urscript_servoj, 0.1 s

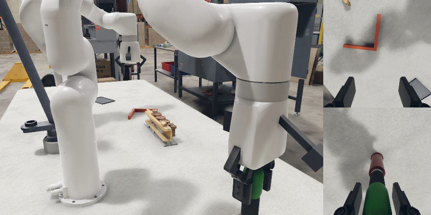R joints -17 -2 -37 125 -1 56 18, 319 -696 947, 0 0 -100, -95 -32 0, 50. L joints -34 -33 28 145 17 66 -127, 380 339 979, 0 0 -100, -94 34 0, 70. Camera 37 -1019 1201, 34 90 -29, 94 -35 -1
servoj([-0.2958, -0.0282, -0.6543, 2.1903, -0.0250, 0.9747, 0.3120]) # right
rq_move(111) # right
servoj([-0.5902, -0.5796, 0.4914, 2.5309, 0.2901, 1.1541, -2.2120]) # left
rq_move(55) # left

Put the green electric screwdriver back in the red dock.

servoj([-0.2958, -0.0306, -0.6543, 2.1907, -0.0262, 0.9736, 0.3129]) # right
rq_move(106) # right
